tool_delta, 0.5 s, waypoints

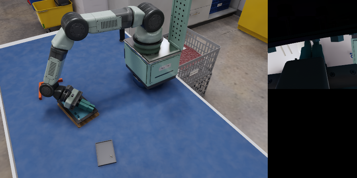R -215 794 698, 87 44 -20, 22 0 97, 6. Camera 1602, 0 69 72, 100 0 0

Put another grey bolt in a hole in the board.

R501500500500501500515
